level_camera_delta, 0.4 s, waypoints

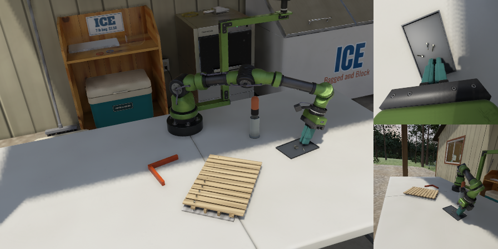R 425 839 1299, -32 94 -11, -32 0 95, 6. Camera 1622, -4 49 87, 100 8 0

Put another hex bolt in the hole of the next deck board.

R493481498500529500500
